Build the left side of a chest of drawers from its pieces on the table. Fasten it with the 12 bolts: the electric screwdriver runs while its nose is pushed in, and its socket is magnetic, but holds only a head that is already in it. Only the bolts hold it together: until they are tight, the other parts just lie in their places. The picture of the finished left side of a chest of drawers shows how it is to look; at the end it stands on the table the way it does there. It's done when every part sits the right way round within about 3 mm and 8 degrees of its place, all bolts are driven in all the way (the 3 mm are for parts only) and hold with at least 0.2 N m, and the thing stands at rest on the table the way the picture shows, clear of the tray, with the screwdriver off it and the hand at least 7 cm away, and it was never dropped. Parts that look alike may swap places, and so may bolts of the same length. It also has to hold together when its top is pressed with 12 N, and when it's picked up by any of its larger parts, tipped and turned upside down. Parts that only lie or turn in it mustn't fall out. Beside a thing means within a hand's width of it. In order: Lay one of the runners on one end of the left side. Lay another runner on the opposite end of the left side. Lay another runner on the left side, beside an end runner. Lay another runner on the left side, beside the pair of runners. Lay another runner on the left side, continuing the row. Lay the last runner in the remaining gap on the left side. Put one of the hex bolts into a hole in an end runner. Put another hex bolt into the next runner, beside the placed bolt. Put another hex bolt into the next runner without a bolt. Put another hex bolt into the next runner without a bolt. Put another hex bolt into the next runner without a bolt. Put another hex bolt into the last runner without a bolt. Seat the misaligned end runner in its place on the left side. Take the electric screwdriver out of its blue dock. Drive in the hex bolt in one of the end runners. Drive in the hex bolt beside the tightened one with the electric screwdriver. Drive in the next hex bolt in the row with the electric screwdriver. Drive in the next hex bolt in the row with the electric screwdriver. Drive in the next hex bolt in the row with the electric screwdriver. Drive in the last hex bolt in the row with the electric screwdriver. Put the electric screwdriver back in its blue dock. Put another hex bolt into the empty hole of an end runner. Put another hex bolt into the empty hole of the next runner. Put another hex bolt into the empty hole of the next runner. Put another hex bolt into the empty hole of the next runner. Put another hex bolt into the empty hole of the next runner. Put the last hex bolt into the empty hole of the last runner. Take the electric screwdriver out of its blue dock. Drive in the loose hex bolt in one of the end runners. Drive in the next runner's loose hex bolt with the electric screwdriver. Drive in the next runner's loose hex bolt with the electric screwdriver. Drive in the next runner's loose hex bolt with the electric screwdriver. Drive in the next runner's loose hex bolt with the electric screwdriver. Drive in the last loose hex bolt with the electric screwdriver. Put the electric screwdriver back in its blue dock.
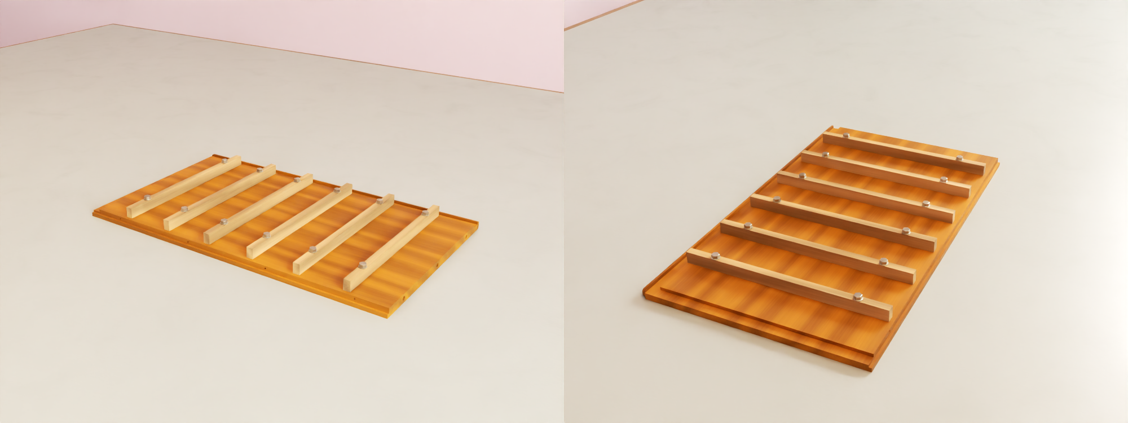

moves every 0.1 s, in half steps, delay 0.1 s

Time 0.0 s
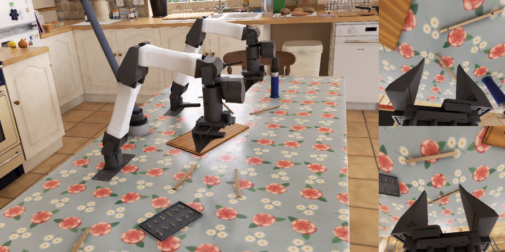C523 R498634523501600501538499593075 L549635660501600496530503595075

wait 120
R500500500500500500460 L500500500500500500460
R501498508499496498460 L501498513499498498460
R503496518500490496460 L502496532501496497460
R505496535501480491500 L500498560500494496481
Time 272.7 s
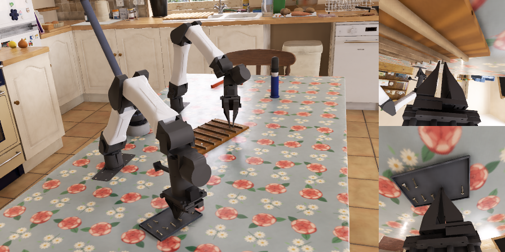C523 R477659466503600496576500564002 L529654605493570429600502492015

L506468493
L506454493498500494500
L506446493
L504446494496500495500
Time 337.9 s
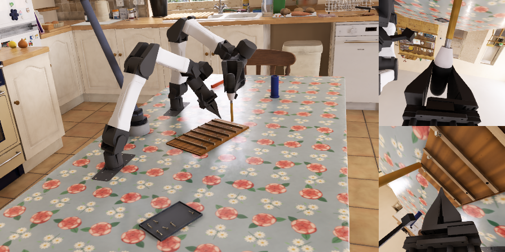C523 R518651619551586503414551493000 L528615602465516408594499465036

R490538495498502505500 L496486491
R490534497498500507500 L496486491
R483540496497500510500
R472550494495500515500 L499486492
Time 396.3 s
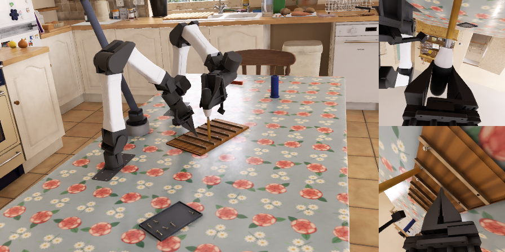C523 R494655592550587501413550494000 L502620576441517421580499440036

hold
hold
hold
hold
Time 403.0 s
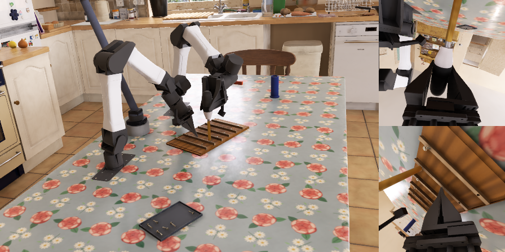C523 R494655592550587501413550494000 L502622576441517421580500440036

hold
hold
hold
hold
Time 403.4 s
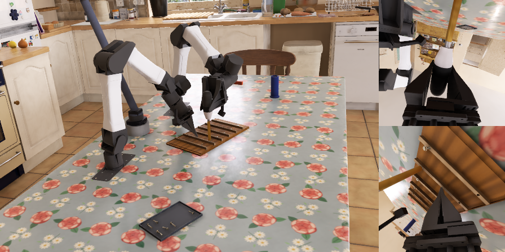C523 R494655592550587501413550494000 L502623576441517421580500440036

hold
L498630537
hold
hold
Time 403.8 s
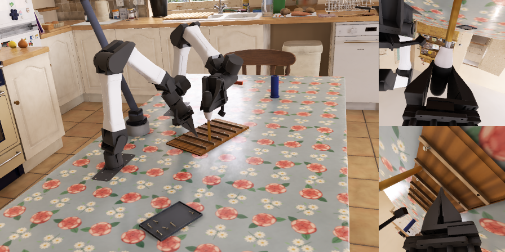C523 R494655592550587501413550494000 L503623576441517421580500440036

L496630538
hold
hold
hold
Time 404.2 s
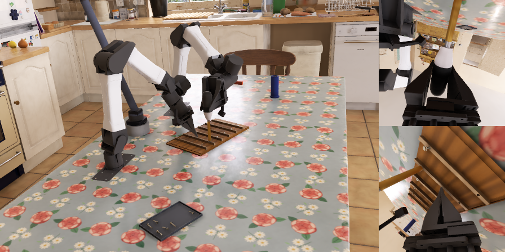C523 R494655592550587501413550494000 L503623576441517421580500440036

hold
L496630538
hold
hold
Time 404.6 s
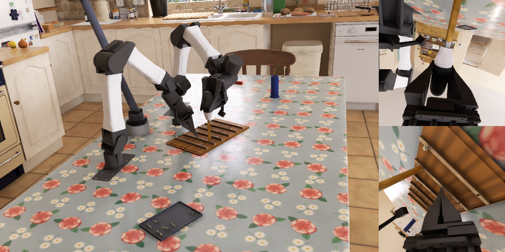C523 R494655592550587501413550494000 L503623576441517421580500440036

hold
hold
hold
hold
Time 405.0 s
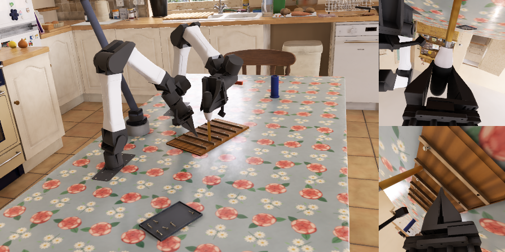C523 R494655592550587501413550494000 L503623576441517421580500440036

hold
hold
L494630539
hold
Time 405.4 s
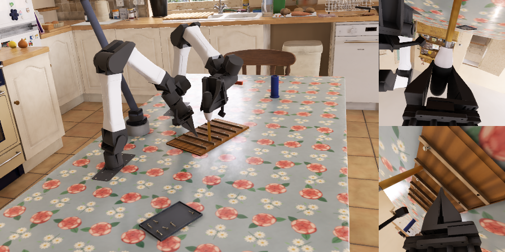C523 R494655592550587501413550494000 L503623576441517421580500440036

L496628538
hold
hold
L494628539
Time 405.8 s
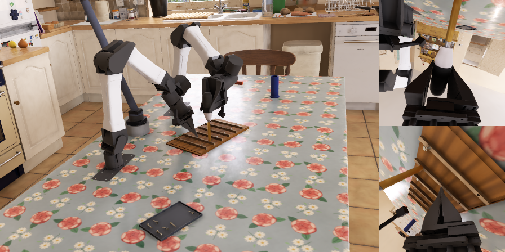C523 R494655592550587501413550494000 L503623576441517421580500440036

hold
hold
L496630538
hold
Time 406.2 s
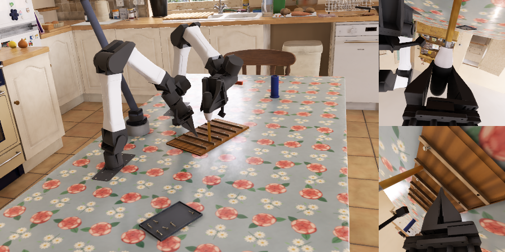C523 R494655592550587501413550494000 L503623576441517421580500440036

hold
hold
hold
L494628539
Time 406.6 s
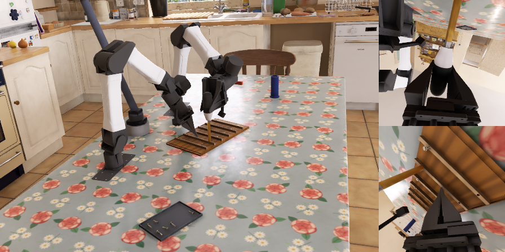C523 R494655592550587501413550494000 L503623576441517421580500440036

hold
hold
hold
L494630539
L495630536
hold
L496630538549484520500
hold
hold
hold
hold
L496632538
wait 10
L495628536
L498604529538486515500
L503574518530488510500
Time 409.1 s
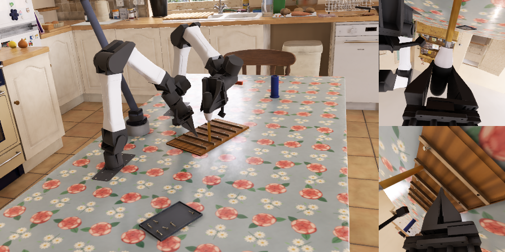C523 R494655592550587501413550494000 L503623576441517421580500440036

L501550513519492505500
L504526509512494502500
L501504502506496498500
L503482497498498494500
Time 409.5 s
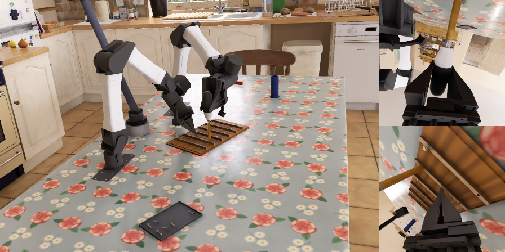C523 R494655592550587501413550494000 L503622576441517421580500440036

L503456492487500490500
L503426490477504485500
L504406488472506483500
L501390487467508481500
L499382487466510479500
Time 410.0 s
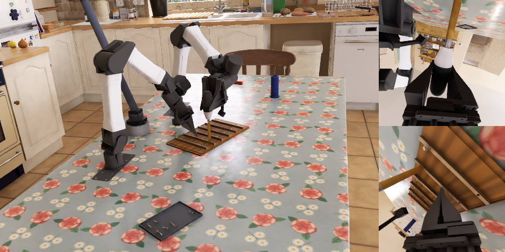C523 R494655592550587501413550494000 L503622576441517421580500440036

L499382487
L498398490474508482500
L499430498484504491500
L497450503492502497500
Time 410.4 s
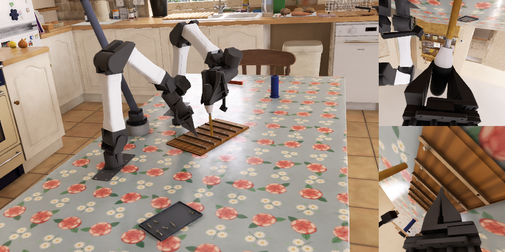C523 R494655592550587501414550494000 L504615574441515421579493439036

L493456503492502497500
L499454503491502495500
hold
hold
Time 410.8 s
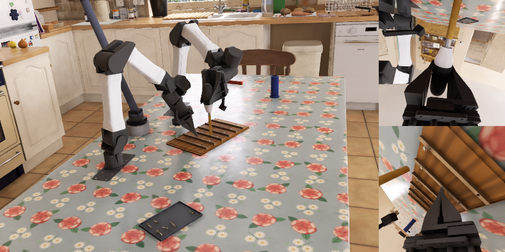C523 R494655592550587501414550494000 L503616575440517421579498439036

hold
hold
hold
hold
hold
hold
hold
hold
hold
hold
L500446496
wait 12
R422576477493500542500 L498452490486504491500
R434568479492500535500 L492460484486508493500
R450554483493500526500 L486460475487510494500
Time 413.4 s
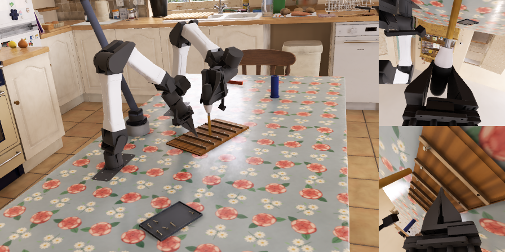C523 R494655592550587501414550494000 L503616576440517422579498439036

R470536488495500515500 L477456468487514494500
R486510493496500506500 L470454467488516496500
R502484499499500498500 L469456469490516497500
R499468492501500497500 L472460472
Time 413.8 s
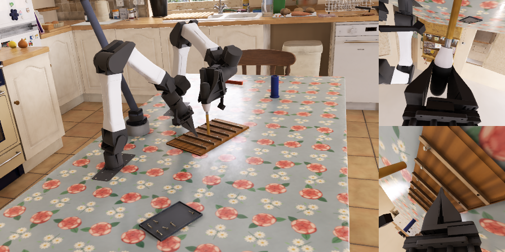C523 R494655592550587501414550494000 L500613571437517424577497436036

R489460478502500499500 L479466474
R479464468504498500500 L483476479490506495500
R467484455506500500500 L487488484491504495500
R461512455 L490490487490504495500
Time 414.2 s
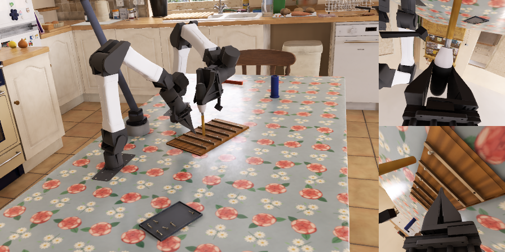C523 R492650588550586503414550493000 L496613569435517426575500434036

R465534471497500503500 L493488488
R479536491497500503500 L496488489
R488526498499500503500 L494488491
R487522501500500504500 L494488491
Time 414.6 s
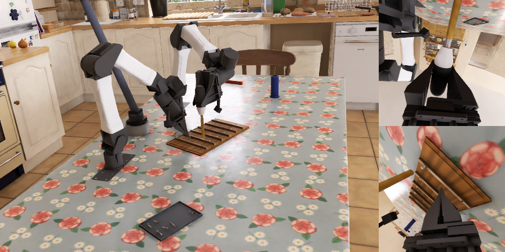C523 R487654583549587502413549494000 L496615568435517426575499434036

R481524497497500510500 L493488492
R474528495497500514500
R465536492497498519500
R452546487495498526500
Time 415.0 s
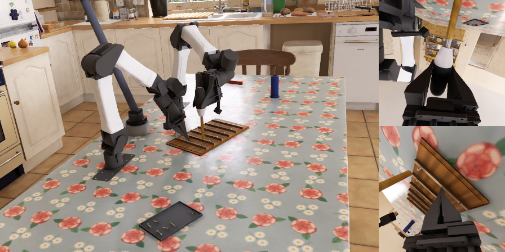C523 R486655583548588502413548494000 L496616568435517426575499434036

R439558481494498533500
R429564478494498539500
R420570478493498542500
R418572478493498543500
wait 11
L494482491
L494484491
L494488491
L493490492
L493490492
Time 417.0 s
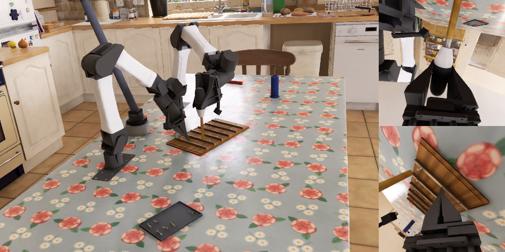C523 R486655583548588502413548494000 L496617568435517426575499434036

L493490492
L494490491
L493490492
L494488491
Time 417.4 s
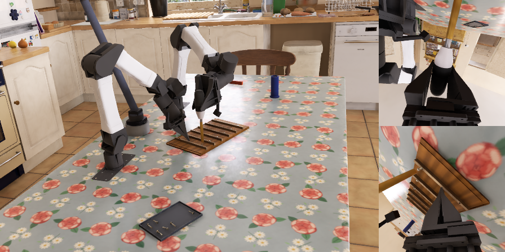C523 R486655583548588502413548494000 L495619568435517426575499433036

L495488493
L497488493492502497500
L497492493
L497498493495502498500
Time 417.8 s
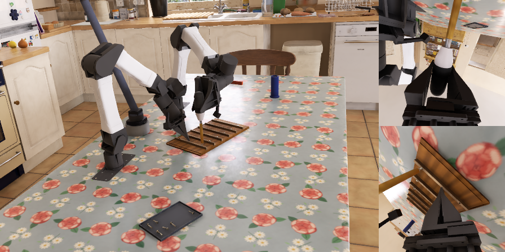C523 R486655583548588502413548494000 L495620568435517426575500433036

L498504494497502499500
L496504495497500499500
L494502496499500498500
L495500498
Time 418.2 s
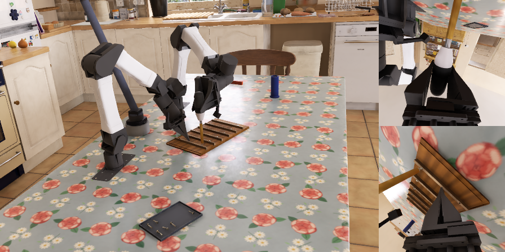C523 R486655583548588502413548494000 L495620568435517426575499434036

L495496498500500500500
L495494498
L497494499497500499500
hold
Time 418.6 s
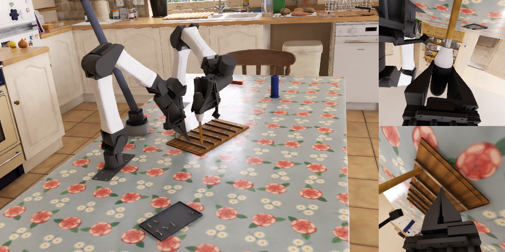C523 R486655583548588502413548494000 L494621568435518426575500434036

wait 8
L500500500500500500500
L505520502505498502500
L509542505513496506500
L507570512523494510500
L506596521533490513500
L505618528541488516500
L501634536548488518500
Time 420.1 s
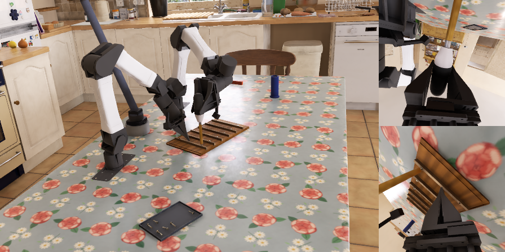C523 R486655583548588502413548494000 L494621568435518426575500434036

L501640540550486519500
L499640541
L500640543
hold
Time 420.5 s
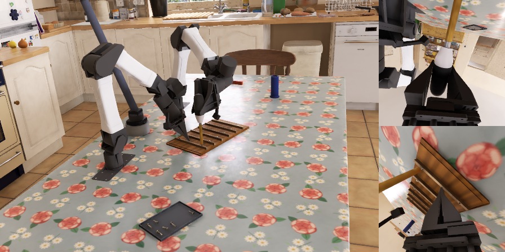C523 R486655583548587501413548494000 L494622567435518426575501434036

L499640541552486518500
hold
hold
R417572475
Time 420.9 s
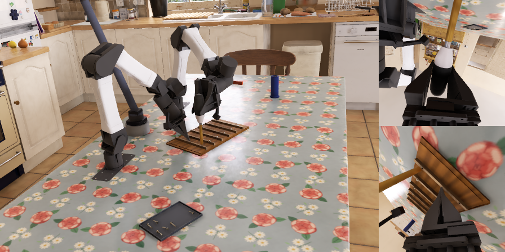C523 R487655583549587502413549494000 L494622568435517426575500434036

hold
L498640539
hold
hold
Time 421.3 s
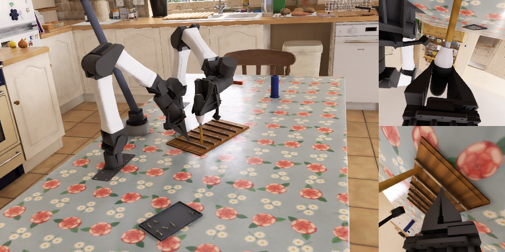C523 R487655583549587502413549494000 L494622568435517426575500434036

hold
hold
hold
hold
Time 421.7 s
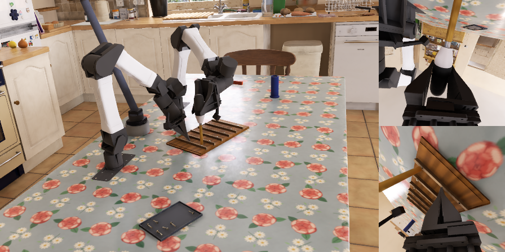C523 R487655583549587502413549494000 L494622568435517426575500434036

hold
hold
hold
L499638541
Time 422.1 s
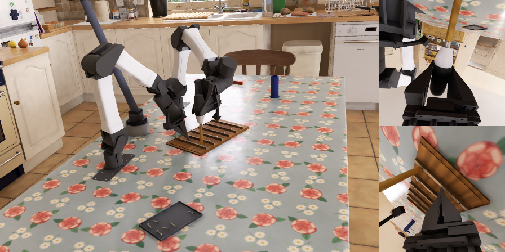C523 R487655583549587502413549494000 L494622568435518426575500434036

hold
L499640541
hold
hold
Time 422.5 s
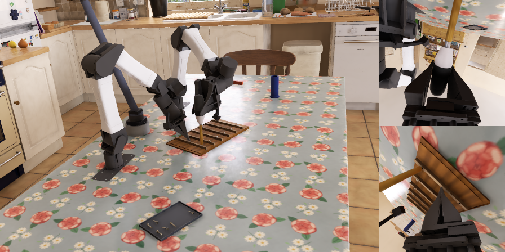C523 R487655583549587502413549494000 L494623568435517426575500434036

hold
hold
hold
L499640541
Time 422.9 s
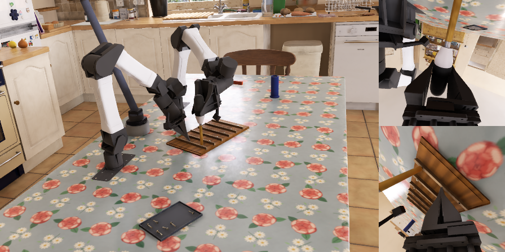C523 R487655583549587502413549494000 L494623568435518426575500434036

hold
hold
hold
hold
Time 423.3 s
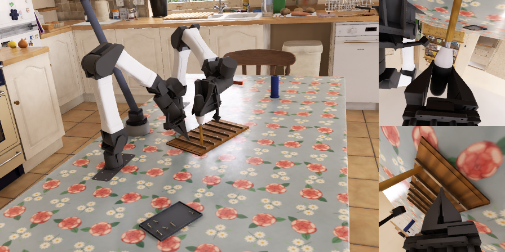C523 R487655583549587502413549494000 L494623568435518426575500434036

hold
hold
hold
hold
